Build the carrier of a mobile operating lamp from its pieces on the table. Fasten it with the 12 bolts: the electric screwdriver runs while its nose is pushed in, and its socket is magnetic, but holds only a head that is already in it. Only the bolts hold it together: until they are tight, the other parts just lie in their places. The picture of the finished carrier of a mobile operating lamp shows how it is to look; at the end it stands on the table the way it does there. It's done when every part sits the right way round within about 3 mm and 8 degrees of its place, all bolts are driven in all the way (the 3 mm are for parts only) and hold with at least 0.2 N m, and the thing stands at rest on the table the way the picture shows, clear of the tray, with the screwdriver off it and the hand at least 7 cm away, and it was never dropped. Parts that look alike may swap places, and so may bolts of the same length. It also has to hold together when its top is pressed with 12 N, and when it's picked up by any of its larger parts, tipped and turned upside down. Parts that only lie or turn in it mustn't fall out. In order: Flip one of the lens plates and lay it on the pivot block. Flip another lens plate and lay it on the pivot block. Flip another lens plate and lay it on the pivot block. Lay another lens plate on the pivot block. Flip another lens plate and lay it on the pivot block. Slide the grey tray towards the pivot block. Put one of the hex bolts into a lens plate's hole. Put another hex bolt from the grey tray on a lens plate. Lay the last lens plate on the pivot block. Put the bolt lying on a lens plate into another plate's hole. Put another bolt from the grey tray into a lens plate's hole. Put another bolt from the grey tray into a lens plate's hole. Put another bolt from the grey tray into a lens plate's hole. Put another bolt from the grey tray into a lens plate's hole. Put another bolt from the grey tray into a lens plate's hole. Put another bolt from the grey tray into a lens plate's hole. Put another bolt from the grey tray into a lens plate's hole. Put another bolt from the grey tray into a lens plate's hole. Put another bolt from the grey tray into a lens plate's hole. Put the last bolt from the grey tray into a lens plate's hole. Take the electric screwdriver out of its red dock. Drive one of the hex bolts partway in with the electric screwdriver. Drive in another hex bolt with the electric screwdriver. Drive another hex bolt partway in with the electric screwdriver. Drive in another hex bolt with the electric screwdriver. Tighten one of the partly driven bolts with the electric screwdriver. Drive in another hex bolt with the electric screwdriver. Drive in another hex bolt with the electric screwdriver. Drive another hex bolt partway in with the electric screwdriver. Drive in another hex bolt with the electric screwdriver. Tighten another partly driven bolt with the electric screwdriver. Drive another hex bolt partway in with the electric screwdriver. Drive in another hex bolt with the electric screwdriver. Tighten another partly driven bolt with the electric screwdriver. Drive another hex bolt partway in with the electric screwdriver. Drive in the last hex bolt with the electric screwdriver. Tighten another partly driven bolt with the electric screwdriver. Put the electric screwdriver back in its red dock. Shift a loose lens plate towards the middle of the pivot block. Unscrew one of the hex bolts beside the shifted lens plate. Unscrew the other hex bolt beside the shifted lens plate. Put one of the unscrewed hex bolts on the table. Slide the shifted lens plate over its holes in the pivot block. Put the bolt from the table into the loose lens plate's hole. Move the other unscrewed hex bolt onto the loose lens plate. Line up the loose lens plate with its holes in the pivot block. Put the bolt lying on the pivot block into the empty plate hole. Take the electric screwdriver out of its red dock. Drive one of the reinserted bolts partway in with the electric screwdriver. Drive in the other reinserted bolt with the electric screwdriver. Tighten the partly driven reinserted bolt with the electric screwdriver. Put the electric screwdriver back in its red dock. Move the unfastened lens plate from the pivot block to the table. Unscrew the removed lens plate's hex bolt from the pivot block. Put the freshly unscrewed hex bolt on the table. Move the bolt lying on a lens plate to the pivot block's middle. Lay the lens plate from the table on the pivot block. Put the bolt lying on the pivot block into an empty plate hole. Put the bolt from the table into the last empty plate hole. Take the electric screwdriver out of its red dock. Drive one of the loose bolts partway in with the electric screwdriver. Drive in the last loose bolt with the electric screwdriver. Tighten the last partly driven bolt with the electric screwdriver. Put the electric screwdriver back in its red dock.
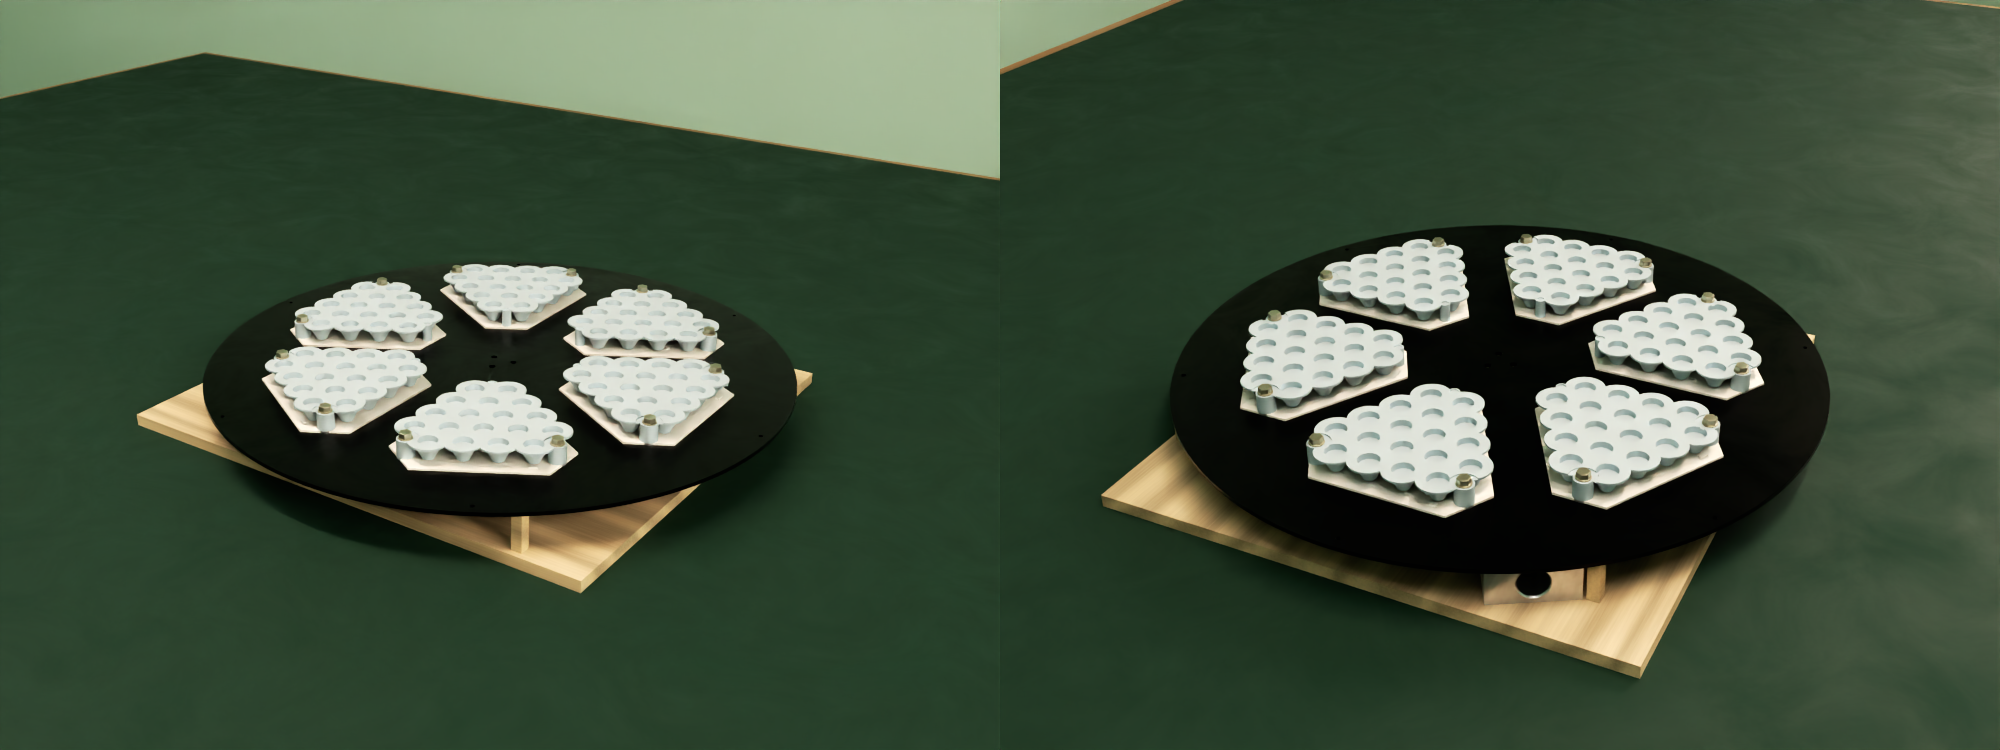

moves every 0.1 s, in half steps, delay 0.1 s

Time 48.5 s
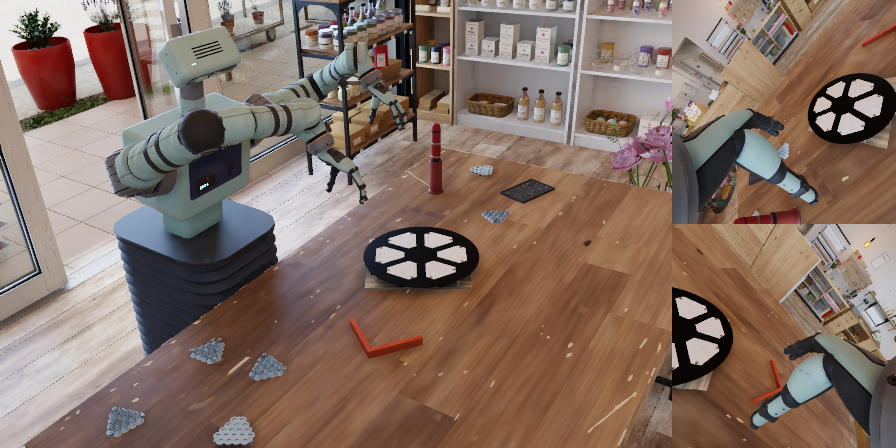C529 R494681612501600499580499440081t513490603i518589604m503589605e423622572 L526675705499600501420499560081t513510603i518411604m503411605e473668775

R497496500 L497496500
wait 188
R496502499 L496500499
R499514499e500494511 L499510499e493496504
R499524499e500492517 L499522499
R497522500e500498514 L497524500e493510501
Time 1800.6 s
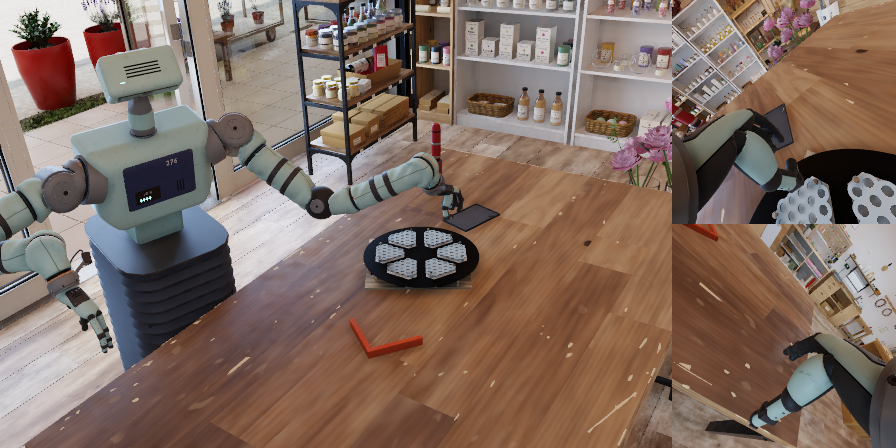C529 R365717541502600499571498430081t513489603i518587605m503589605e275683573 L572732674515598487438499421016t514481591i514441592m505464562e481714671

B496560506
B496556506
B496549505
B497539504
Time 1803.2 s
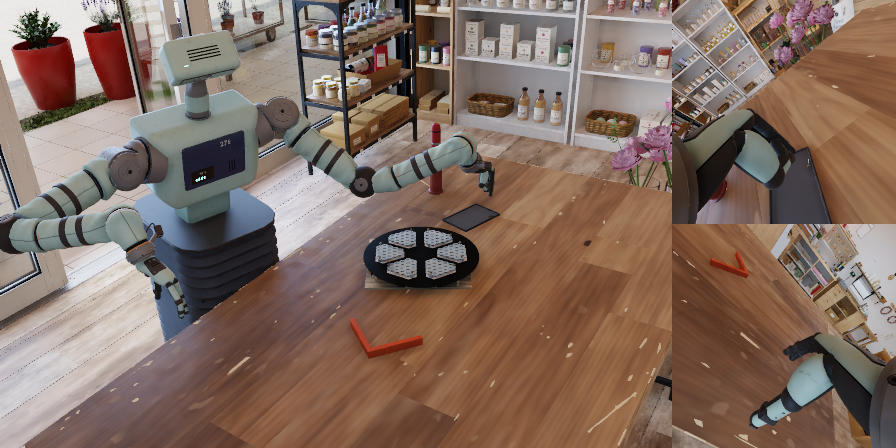C529 R393717563502600499573498432081t513489603i518587605m503589605e303683592 L597732700515598488440499420000t517464569i514459605m505464562e506714695

Lt500499498i500501500
L499500501
L497508506
L497520508
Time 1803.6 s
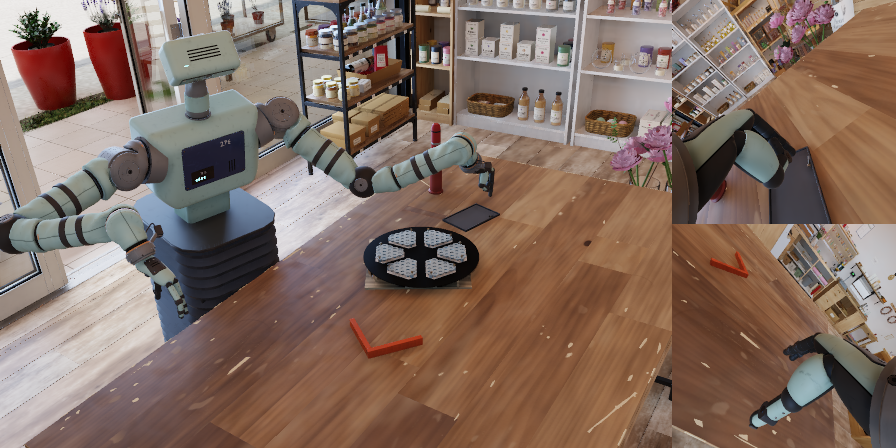C529 R393717563502600499573498432081t513489603i518587605m503589605e303683592 L597733701515598488440499420000t517463568i514460605m505464562e505715695

L498530513
L498536513
L498530510499500499500
L499520507
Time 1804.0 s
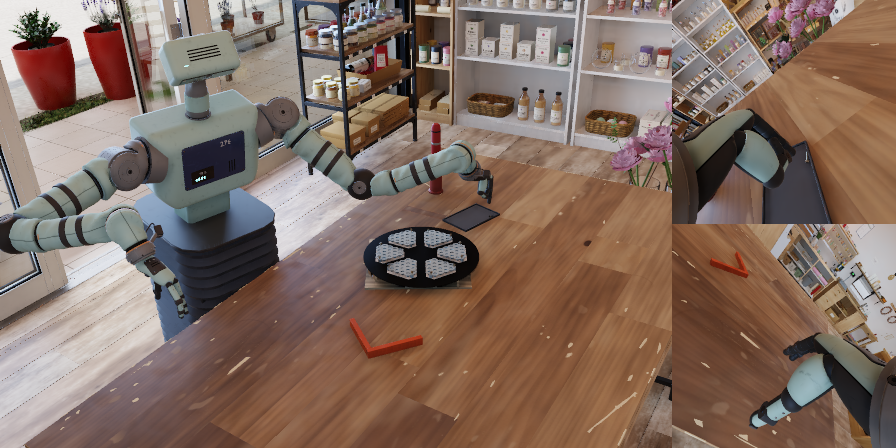C529 R393717563502600499573498432081t513489603i518587605m503589605e303683592 L597740703515598487440499420000t517463568i514460605m505464562e504718698

L499508504
hold
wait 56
L500500500
L503504497
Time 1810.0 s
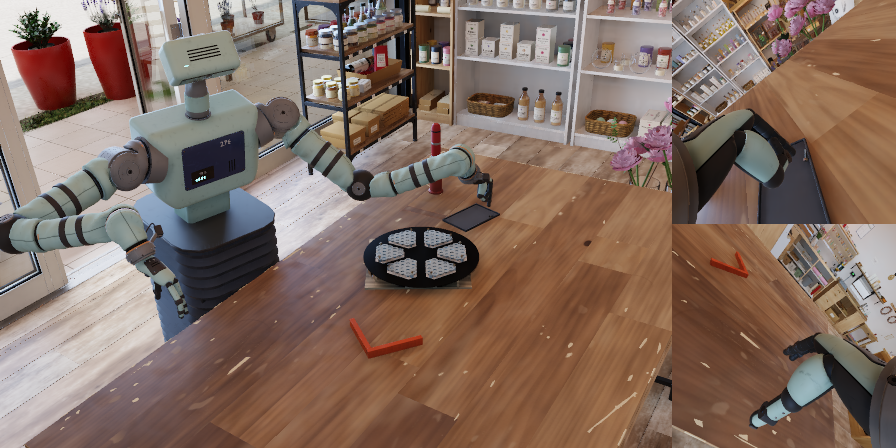C529 R393717563502600499573498432081t513489603i518587605m503589605e303683592 L597742703516598487440499420000t517463568i514460605m505464562e504718698

L506510494
L507518490
L509520489
L507514490
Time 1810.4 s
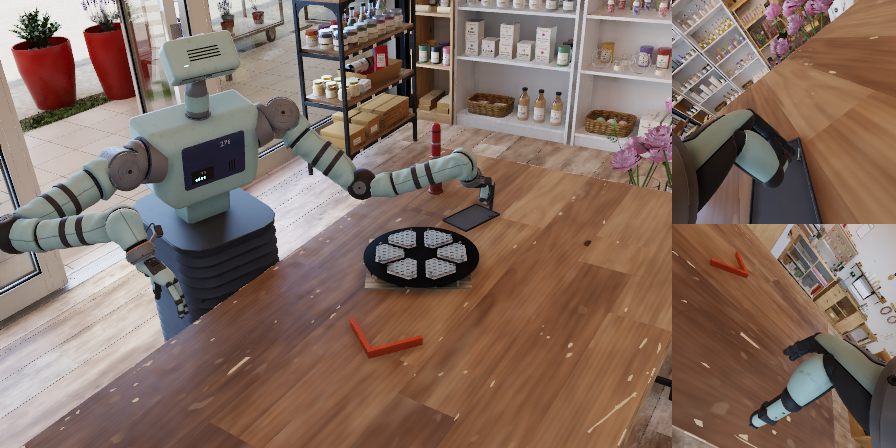C529 R393717563502600499573498432081t513489603i518587605m503589605e303683592 L599746701515598487440499420000t517463568i514460605m505464562e505717699

L503508494
hold
hold
L500496500
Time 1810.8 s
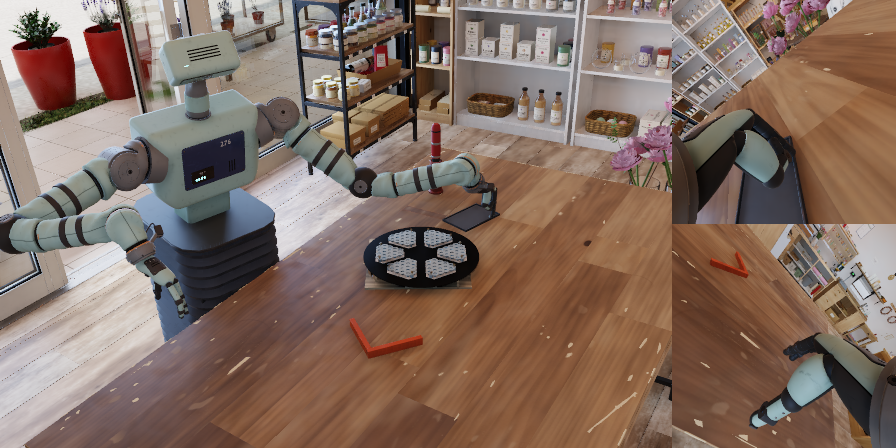C529 R393717563502600499573498432081t513489603i518587605m503589605e303683592 L600748700516598487440499420000t517463568i514460605m505464562e505717699

hold
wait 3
L497498503
L499500504
L499502501
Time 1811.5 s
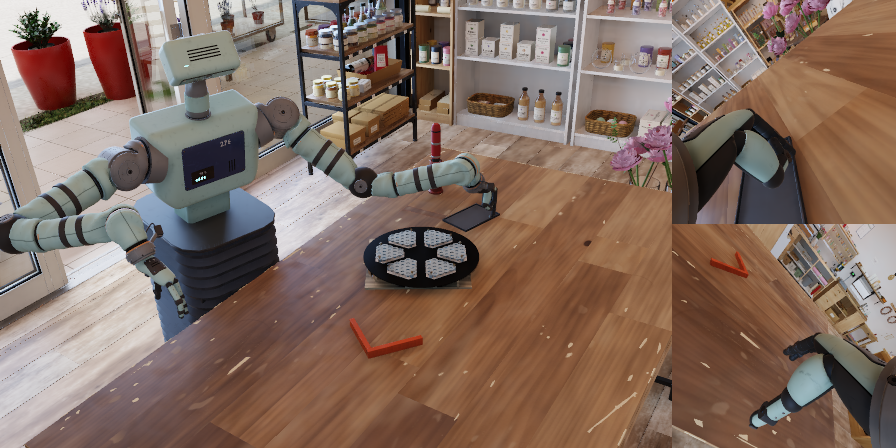C529 R393717563502600499573498432081t513489603i518587605m503589605e303683592 L600748700516598487440499420000t517463568i514460605m505464562e505717699

L499502501
L499502501
L499502501
hold
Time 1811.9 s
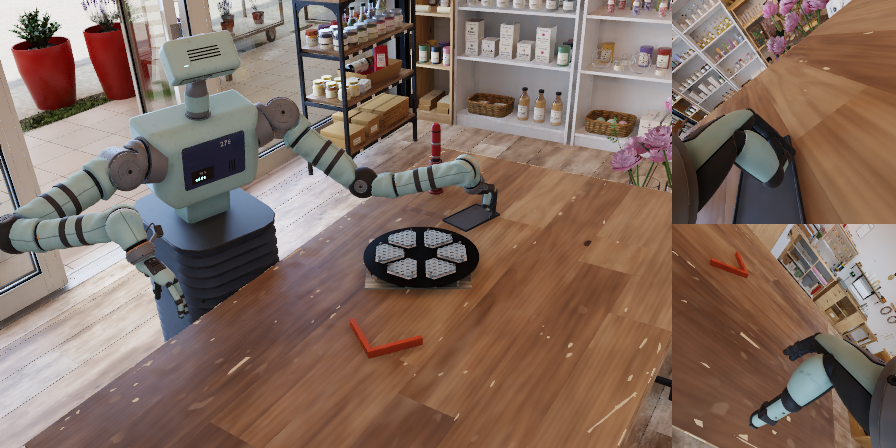C529 R393717563502600499573498432081t513489603i518587605m503589605e303683592 L600749700516598487440499420000t517463568i514460605m505464562e505717699

L497500503
L497502503
L499502501
L499496501
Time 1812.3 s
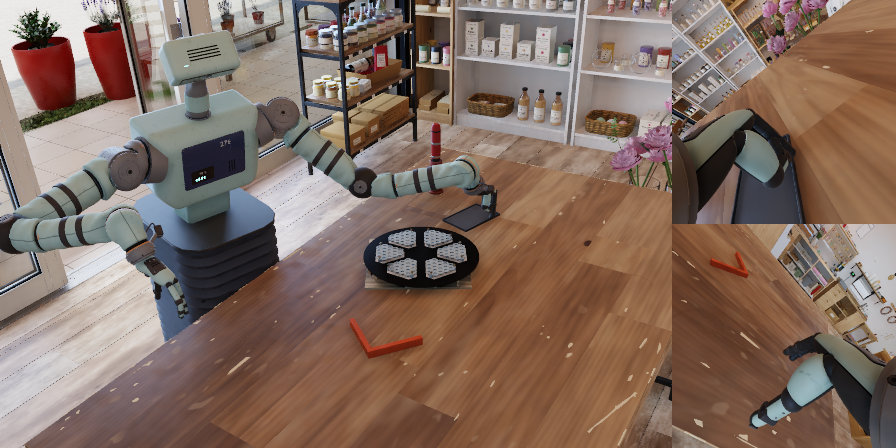C529 R393717563502600499573498432081t513489603i518587605m503589605e303683592 L600750700516598487440499420000t517463568i514460605m505464562e505717699

hold
hold
hold
hold
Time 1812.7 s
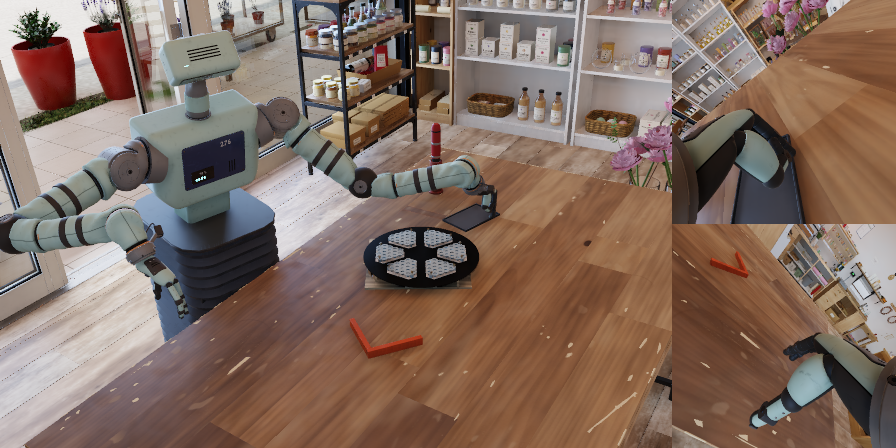C529 R393717563502600499573498432081t513489603i518587605m503589605e303683592 L600749700516598487440499420000t517463568i514460605m505464562e505717699

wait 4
L497496503
L496496504
L497496506
L497496506
L496496507
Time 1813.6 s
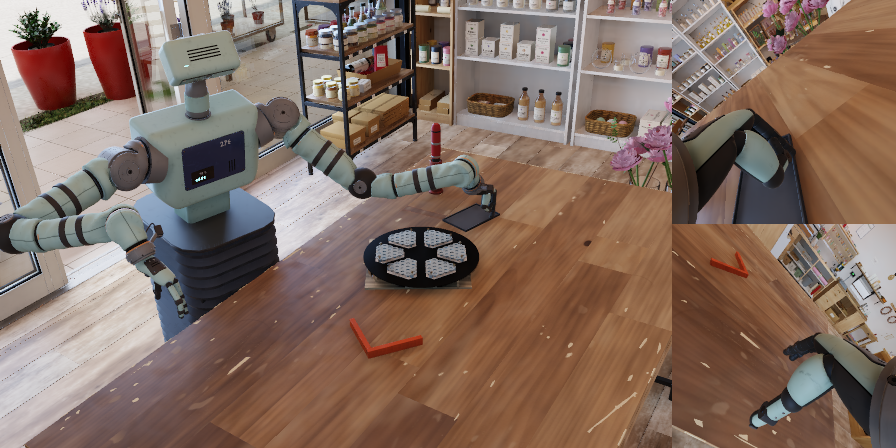C529 R393717563502600499573498432081t513489603i518587605m503589605e303683592 L600749701516598487440499420000t517463568i514460605m505464562e505717699

L494496506
L494498506
L494498506
L496498504
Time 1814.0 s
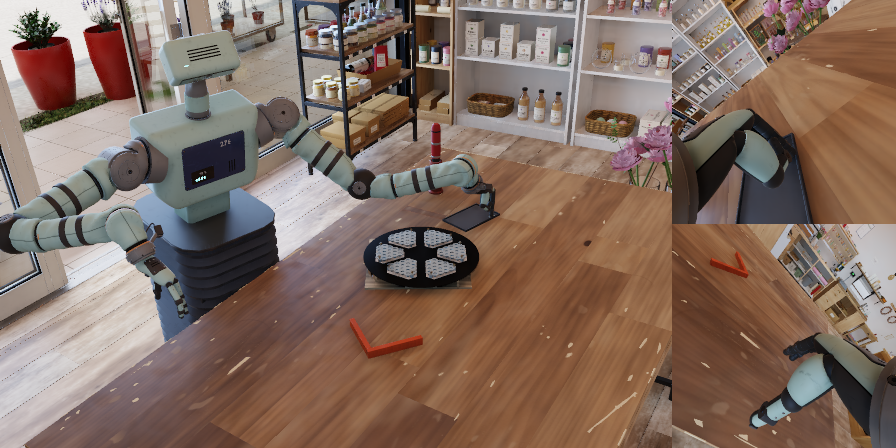C529 R393717563502600499573498432081t513489603i518587605m503589605e303683592 L599749702516598487440499420000t517463568i514460605m505464562e504719700

L497498506
L496500507
L496500507
L497498508
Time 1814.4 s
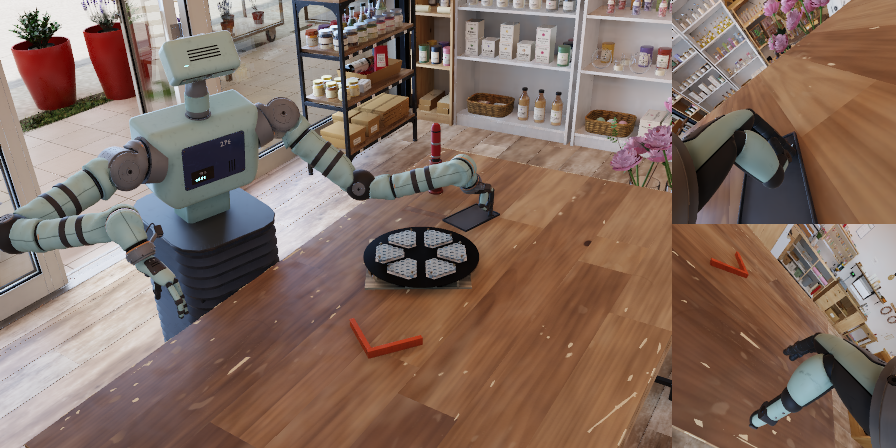C529 R393717563502600499573498432081t513489603i518587605m503589605e303683592 L598750703516598487440499420000t517463568i514460605m505464562e503719700

L497498508
L499498507
L499498507
L497498508
